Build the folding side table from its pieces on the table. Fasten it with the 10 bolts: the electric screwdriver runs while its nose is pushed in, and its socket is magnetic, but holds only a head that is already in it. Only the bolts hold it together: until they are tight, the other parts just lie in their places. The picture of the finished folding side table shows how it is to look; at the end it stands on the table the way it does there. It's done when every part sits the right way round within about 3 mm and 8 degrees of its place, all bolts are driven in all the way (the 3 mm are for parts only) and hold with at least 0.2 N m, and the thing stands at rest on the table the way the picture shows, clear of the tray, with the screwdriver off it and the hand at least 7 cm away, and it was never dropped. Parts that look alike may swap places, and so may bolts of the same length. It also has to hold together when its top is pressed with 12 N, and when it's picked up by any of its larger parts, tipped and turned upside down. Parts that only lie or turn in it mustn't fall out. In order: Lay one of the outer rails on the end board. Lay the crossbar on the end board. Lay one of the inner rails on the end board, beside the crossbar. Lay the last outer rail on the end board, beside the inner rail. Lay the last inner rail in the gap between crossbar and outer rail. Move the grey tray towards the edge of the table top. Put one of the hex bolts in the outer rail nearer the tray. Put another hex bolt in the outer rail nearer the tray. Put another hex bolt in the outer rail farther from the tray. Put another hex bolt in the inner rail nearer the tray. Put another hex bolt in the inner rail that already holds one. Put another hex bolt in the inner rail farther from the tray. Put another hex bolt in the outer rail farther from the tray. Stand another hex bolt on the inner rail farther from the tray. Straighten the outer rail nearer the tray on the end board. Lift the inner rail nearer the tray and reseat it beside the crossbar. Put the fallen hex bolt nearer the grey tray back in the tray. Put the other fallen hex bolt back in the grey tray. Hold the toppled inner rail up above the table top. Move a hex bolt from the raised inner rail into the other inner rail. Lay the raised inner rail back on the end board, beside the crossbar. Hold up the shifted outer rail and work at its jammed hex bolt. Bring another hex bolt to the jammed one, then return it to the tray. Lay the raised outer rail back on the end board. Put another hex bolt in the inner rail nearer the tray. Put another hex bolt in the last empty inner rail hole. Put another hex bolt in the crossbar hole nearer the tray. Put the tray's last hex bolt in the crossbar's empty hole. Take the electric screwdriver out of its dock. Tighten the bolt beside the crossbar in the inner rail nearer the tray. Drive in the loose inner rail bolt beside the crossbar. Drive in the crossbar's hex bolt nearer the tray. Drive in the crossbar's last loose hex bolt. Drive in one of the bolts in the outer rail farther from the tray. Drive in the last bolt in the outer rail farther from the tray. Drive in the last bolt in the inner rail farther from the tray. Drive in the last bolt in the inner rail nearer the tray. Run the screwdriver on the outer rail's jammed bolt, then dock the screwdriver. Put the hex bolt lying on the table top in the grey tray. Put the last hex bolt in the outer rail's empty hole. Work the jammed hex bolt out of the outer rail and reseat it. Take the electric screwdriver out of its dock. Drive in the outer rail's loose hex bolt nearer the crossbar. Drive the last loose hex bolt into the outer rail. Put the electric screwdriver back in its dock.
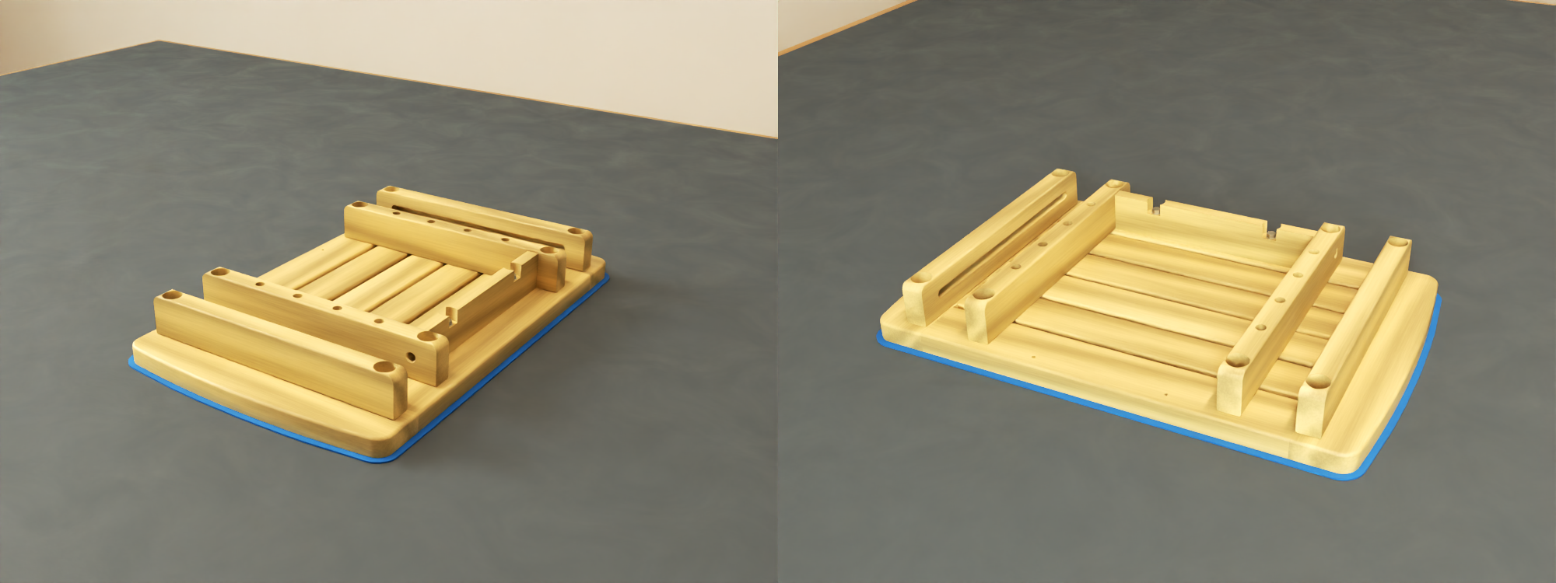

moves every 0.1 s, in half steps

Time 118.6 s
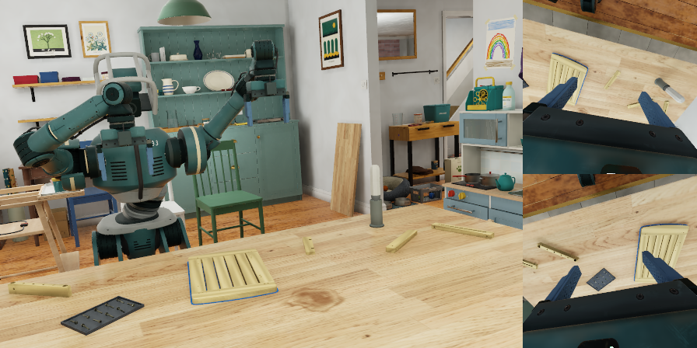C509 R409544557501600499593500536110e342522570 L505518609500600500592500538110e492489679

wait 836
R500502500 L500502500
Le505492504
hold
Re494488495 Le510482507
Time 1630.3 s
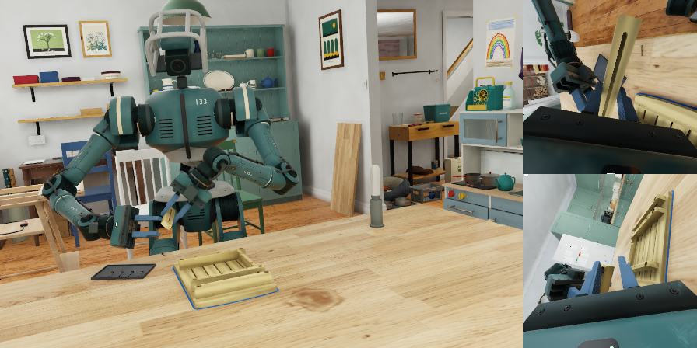C509 R427577549595497467487589455030e331561624 L429577570430571491571570510027e513566627

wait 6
R502500501
R503500500
R503502500
hold
R504502501
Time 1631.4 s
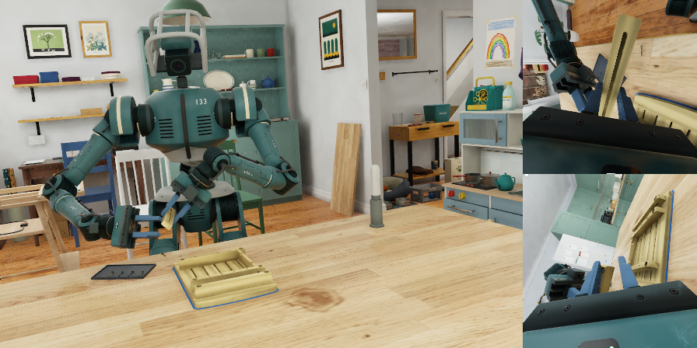C509 R428577549595497467487589455031e331561624 L429577570431571491571570510027e513566627

hold
R504500501
hold
hold
R502498501
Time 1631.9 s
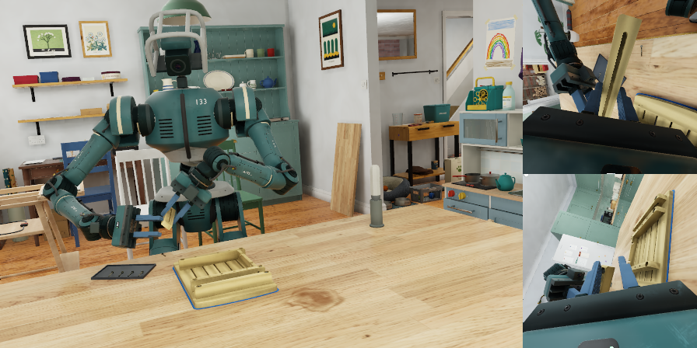C509 R428577549594497467487589455031e331561624 L429577570431571491571570510027e513566627

R503498502
R503498502
hold
hold
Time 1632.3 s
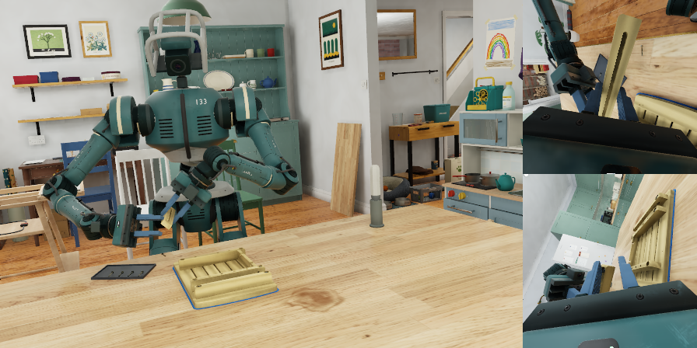C509 R429576549594497467487589455030e331561624 L429577570430571491571570510027e513566627

hold
hold
hold
hold
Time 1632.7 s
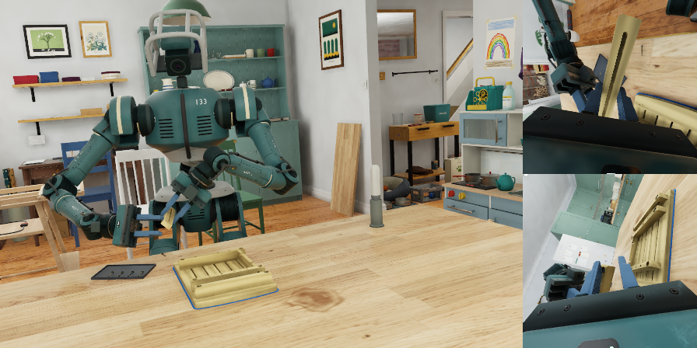C509 R429576549594497467487589455030e331561624 L429577570430571491571570510027e514566627

hold
hold
hold
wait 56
R496494499
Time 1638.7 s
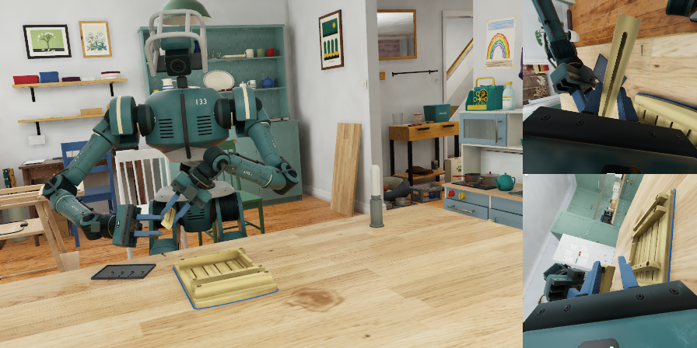C509 R429576549595497468487589455030e331561624 L429577570430571491571570510027e513566627

R490490497
R479484494
R472480494
R469478491
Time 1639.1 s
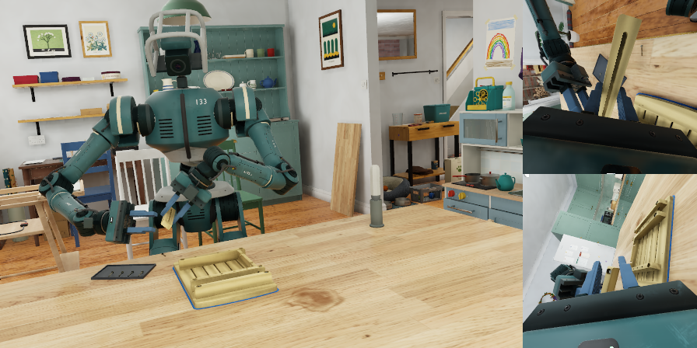C509 R424573548595497467487588455030e328559624 L429577570430571491571570510027e513566627

R472480491
R479486491501500498500
R485492496
R491496498
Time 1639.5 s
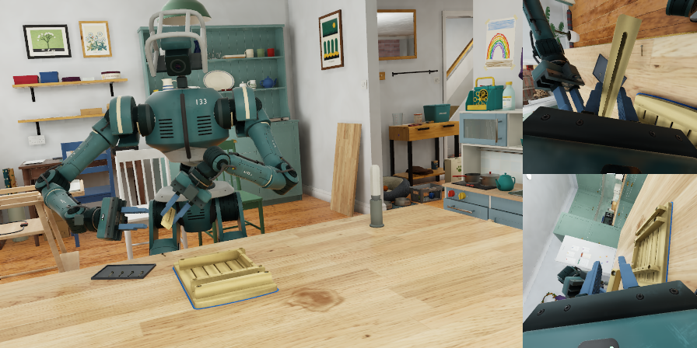C509 R420570546594497467488589456030e326556624 L429577570430571491571570510027e513566627

hold
hold
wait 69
L502500501
L512496504501500496500
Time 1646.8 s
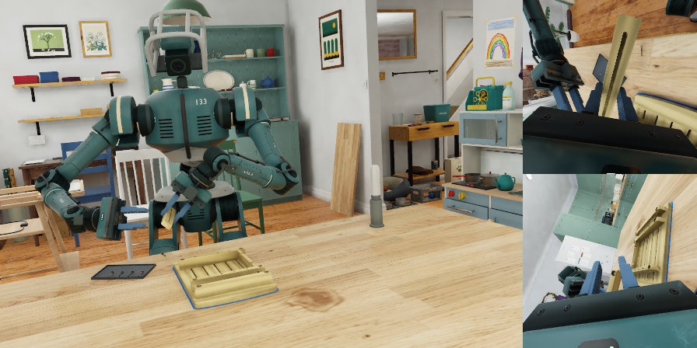C509 R420570546595497467488589456030e326556624 L429577570431572491571570510027e514566627

L527494511501500488500
L549494518502500481500
L569496522504500475500
L582502525505500471500
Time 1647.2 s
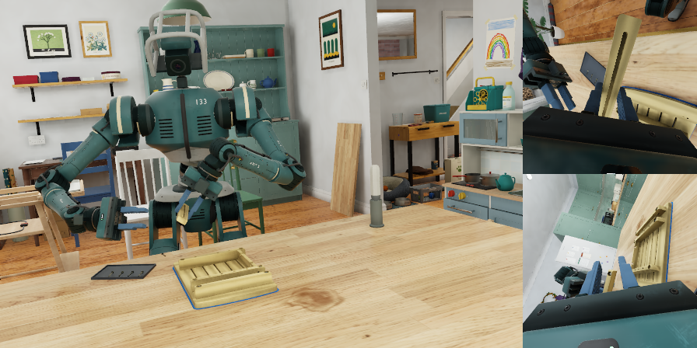C509 R420570546595497467488589456030e326556624 L441576574442581492580558511027e520563627

L585510527504500468500
L586516525504500468500
L586520523504500468500
L587526521505500466500
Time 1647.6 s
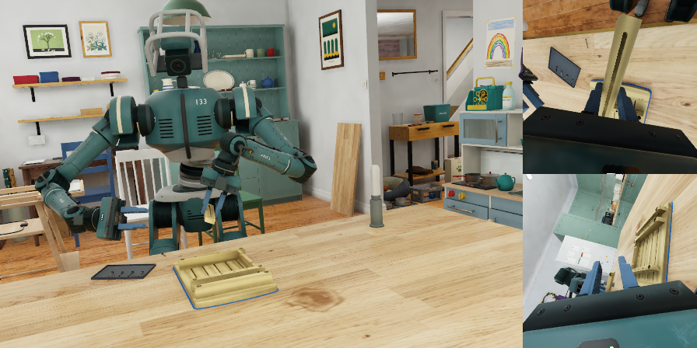C509 R420570546595497467488589456030e326556624 L460580580463593494592537513027e529558630

L587528524505500466500
L585530524504502468500
L585534524504500468500
L581540522503500470500
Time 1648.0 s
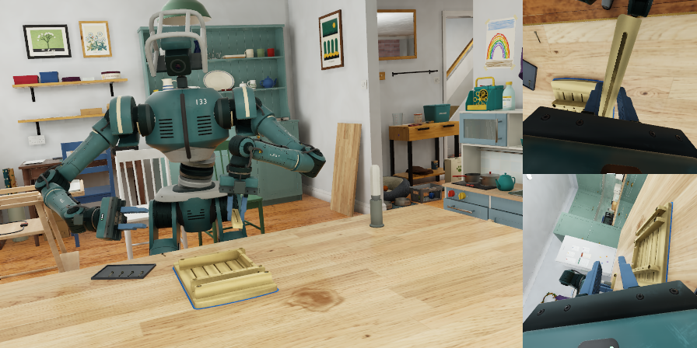C509 R420570546595497467488589456030e326556624 L478587585486599498598514514027e537554634

L578544519503500472500
L569548518503500480500
L561554516501500486500
L549560512
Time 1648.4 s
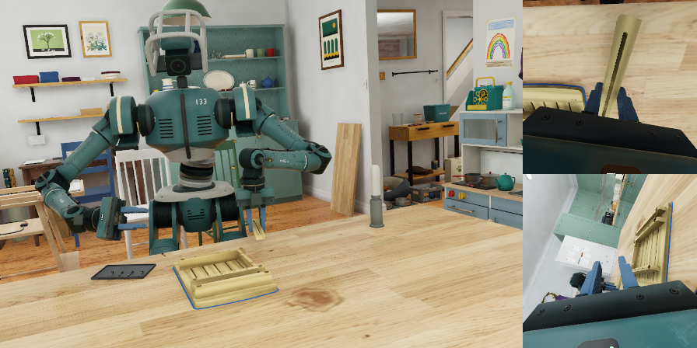C509 R420570546595497467488589456030e326556624 L492598589500600499599500513027e544553641

L535558507500500497500
L520548503
L509534502
L502518501
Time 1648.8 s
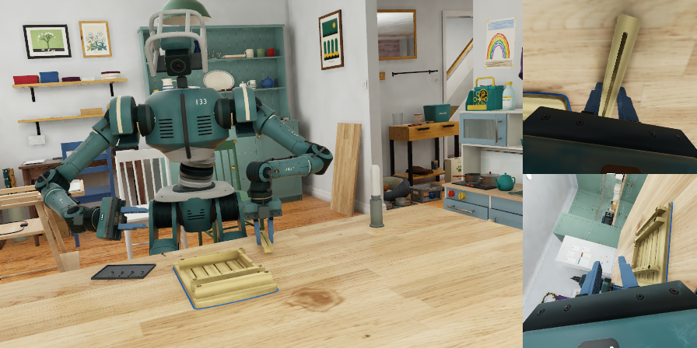C509 R420570546595497467488589456030e326556624 L496607589501600499599500513027e545555646

hold
hold
L498498499
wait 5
L500500500
L500504500
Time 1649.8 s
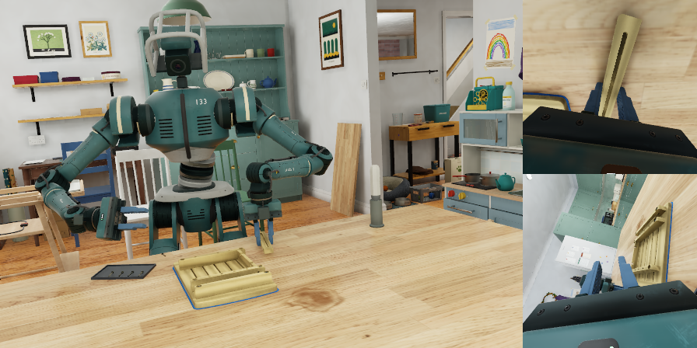C509 R420570546595497467488589456030e326556624 L496607589500600499599500513027e545555646

L500506500
L500506500
L500504500
L500504500
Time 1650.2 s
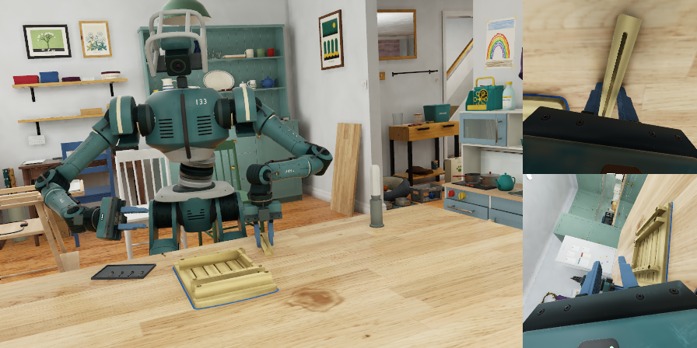C509 R420570546595497467488589456030e326556624 L496608589500600499599500513027e545555646

L500504500
L500504500
L500504500
hold
L500500500
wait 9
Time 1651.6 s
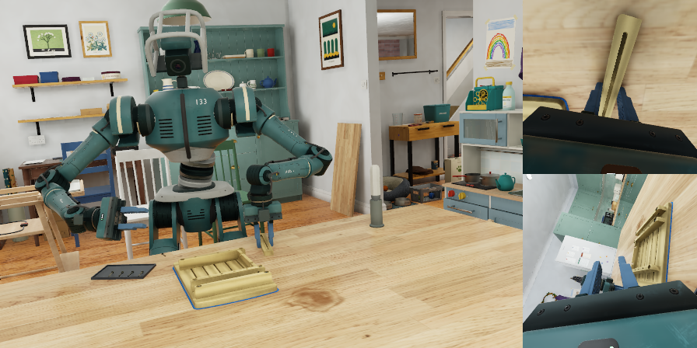C509 R420570546595497467488589456030e326556624 L496609589500600499599500513027e545555646

L500500500500500500515
hold
hold
L500500500
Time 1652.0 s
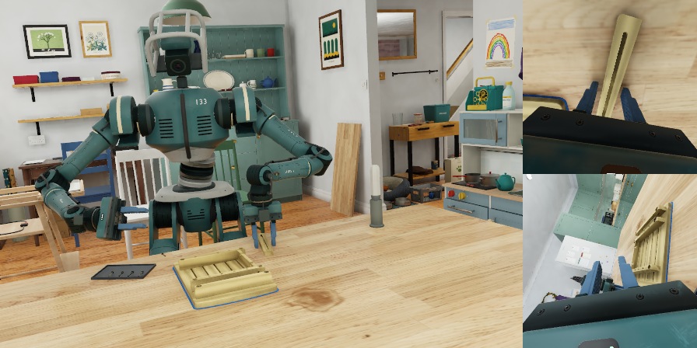C509 R420570546595497467488589456030e326556624 L496609589500600499599500513042e545555646

hold
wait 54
L501498496
L503496490
L503494480
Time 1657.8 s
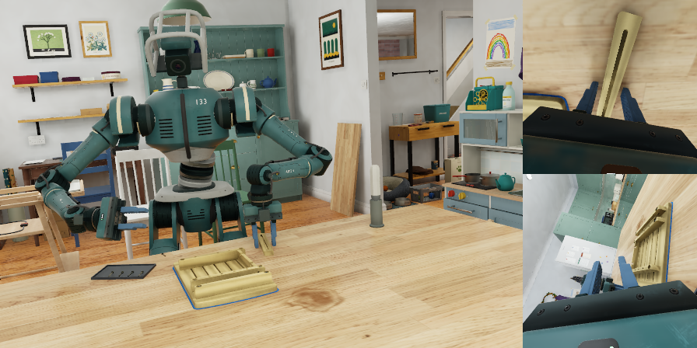C509 R420570546595497467488589456030e326556624 L496608588500600499599500513042e545555646

L504496468
L505500464
L503502462
L503502470
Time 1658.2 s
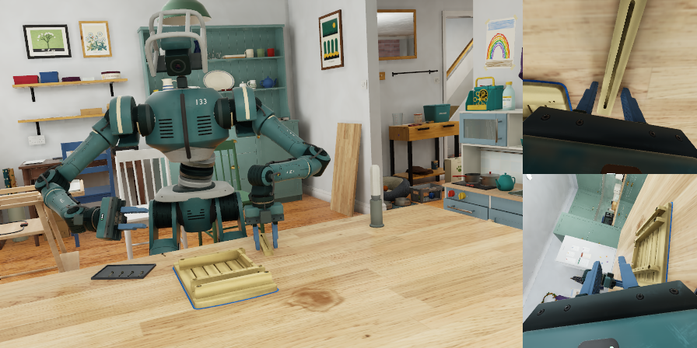C509 R420570546594497467488589456030e326556624 L497608581500600500599500513042e542555641

L501504478
L501504488
hold
hold
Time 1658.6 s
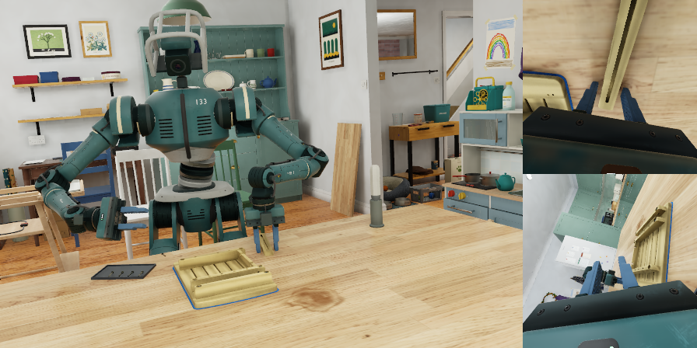C509 R420570546595497467488589456030e326556624 L497609578500600500599500513042e541555639

L499500502500500500460
L502500501500500500460
L502500501500500500463
L500500500
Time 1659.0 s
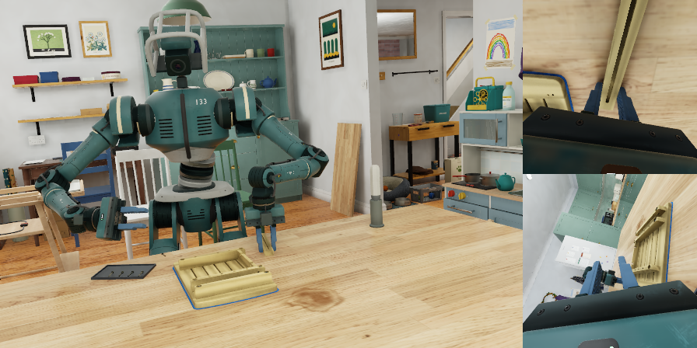C509 R420570546595497467488589456030e326556624 L497609578500600499599500513027e541555640

hold
hold
hold
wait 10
L500498500
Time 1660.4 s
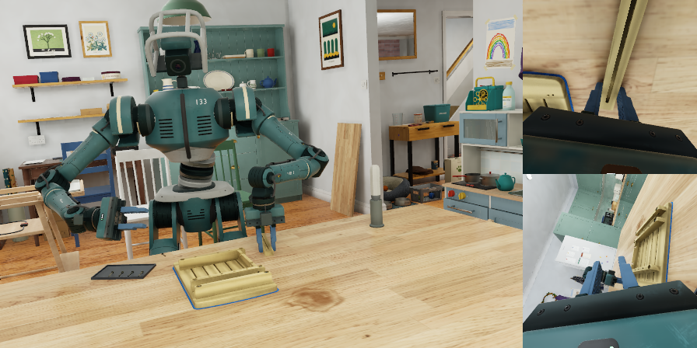C509 R420570546595497467488589456030e326556624 L497609578500600499599500513027e541555639

L500496500
L500492500
L501490498
L501488498
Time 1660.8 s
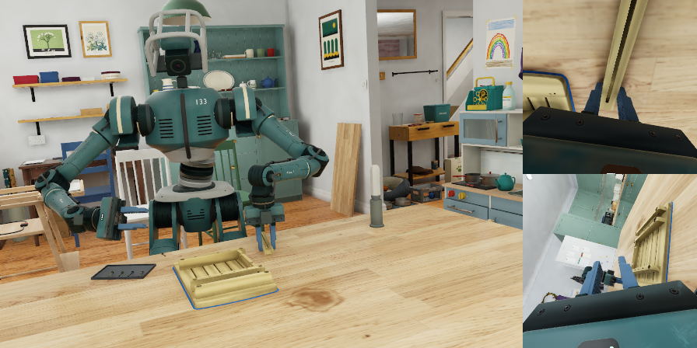C509 R420570546595497467488589456030e326556624 L497607578500600499599500513027e541555639

L500486500
L500482500
L500478500
L500474500
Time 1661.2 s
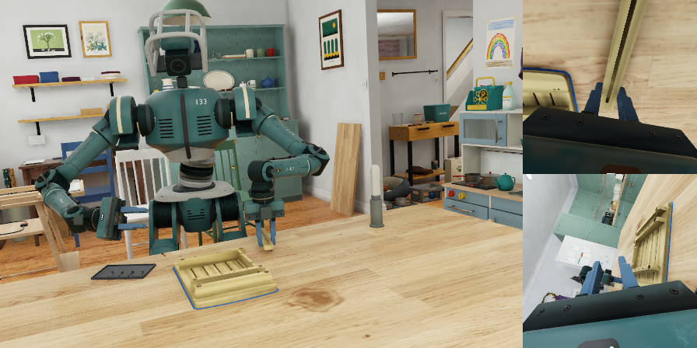C509 R420570546595497467488589456030e326556624 L497604578500600499599500513027e541554639

L499472502
L499472502
L500470500
L501468498
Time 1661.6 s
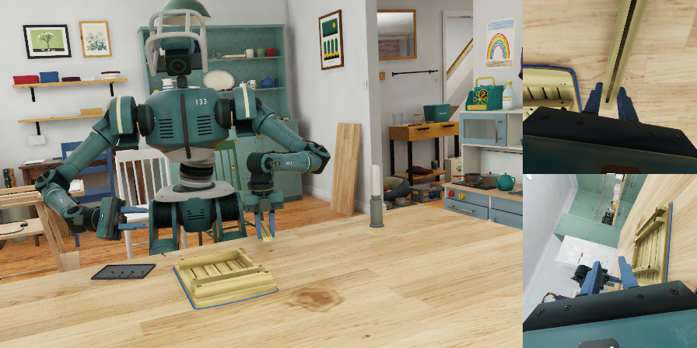C509 R420570546595497467488589456030e326556624 L497598578500600499599500513027e542552638

L501474498
L500488500
hold
hold
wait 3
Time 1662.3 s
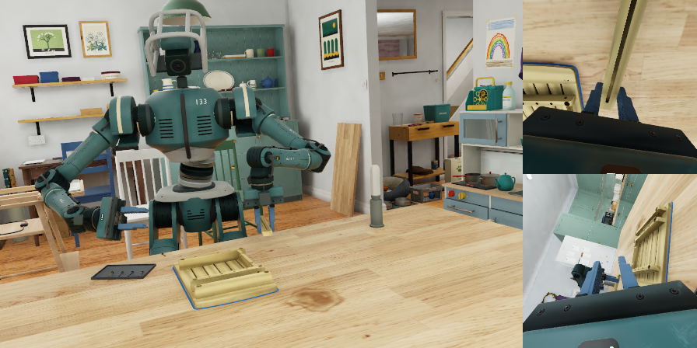C509 R420570546595497467488589456030e326556624 L497594578500600499599500513027e542551637

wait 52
L500498500
L500488500
L500474500
L485458496499500504500
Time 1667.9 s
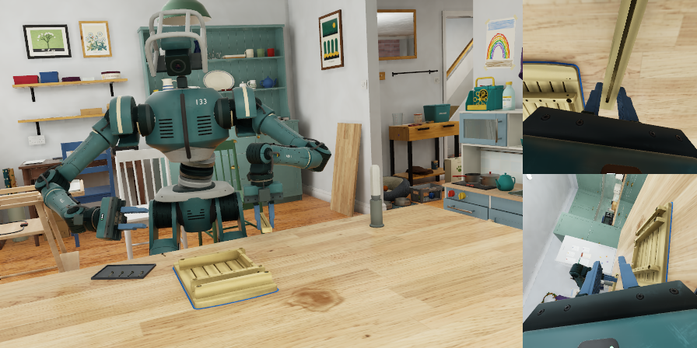C509 R420570546595497467488589456030e326556624 L497590578500600499599500513027e543550637

L466448492499500512500e497482478
L446452484499500522500e495476474
L431460478498500529500
L421472475496500535500
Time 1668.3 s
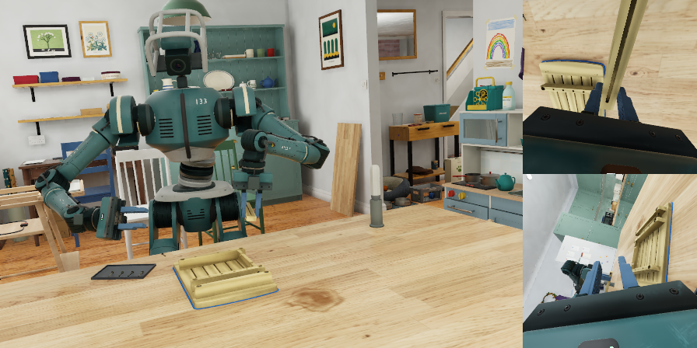C509 R420570546595497467488589456030e326556624 L485581574483599497598517513027e541547632

L417480474495500536500
L415484476495500539500
L415486476495500539500
L414490475495500539500
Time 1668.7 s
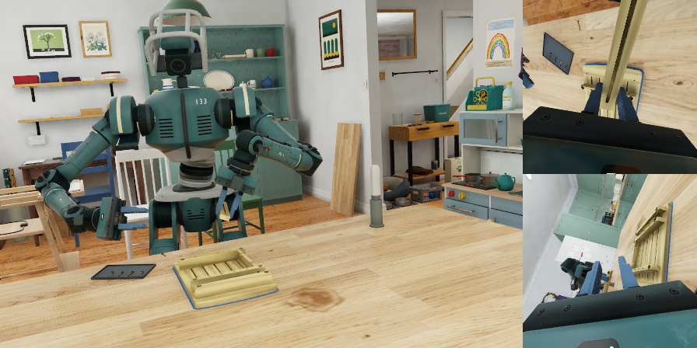C509 R420570546594497467488589456030e326556624 L467577569456590494589544512027e534552629

L415492476495500539500
L417494477495500536500
L417496477496500532500
L417498477496500525500
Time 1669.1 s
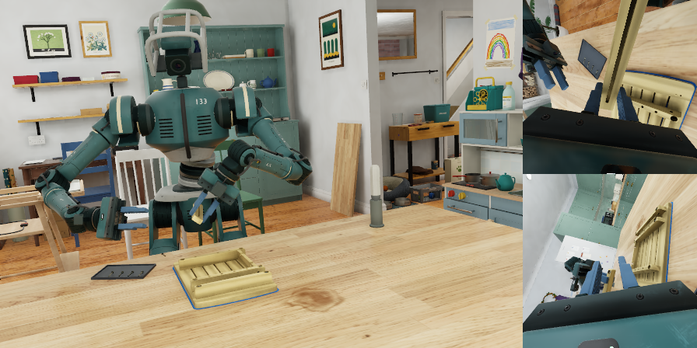C509 R420570546594497467488589456030e326556624 L448577563435575492575566510027e525558627

L421500478497500518500
L429502481498500509500
L436500484
L450498487
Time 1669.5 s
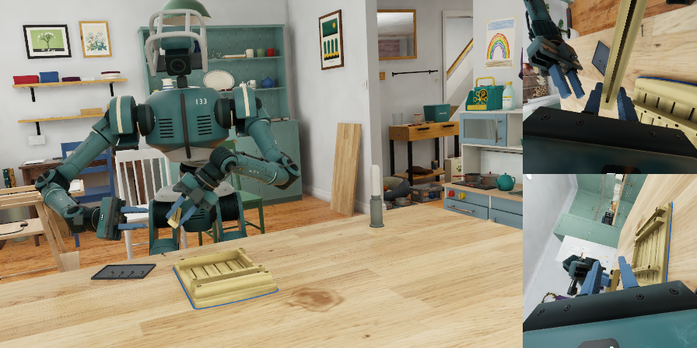C509 R420570546594497467488589456030e326556624 L435577560430571491571570509027e515560622

L466498492
L484500498
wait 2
L500500500
hold
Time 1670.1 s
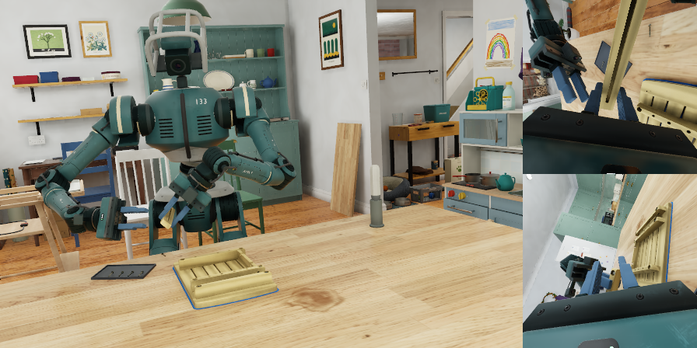C509 R420570546595497467488589456030e326556624 L430577559431571491571570509027e511560621

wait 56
R502502501
R506504502
R512508504500498500500
R520512507498498499500
